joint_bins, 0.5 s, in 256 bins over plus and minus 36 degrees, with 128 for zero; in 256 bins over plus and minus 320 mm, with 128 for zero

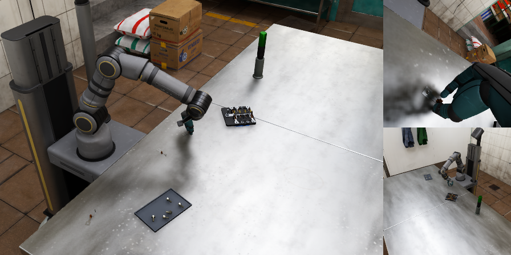R joints -17 18 1 98 31 85 -139, 370 187 13, 8 8 -99, -83 56 -2, 5, tips 13 26 104, 13 52 105, 5 36 62. Torso joints 310. Base. Camera 998 -835 949, -41 68 -61, 85 52 1

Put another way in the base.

128 127 128 127 128 130 129 0 128 130 128 128 126 128 128 128 128 128 128 128 128
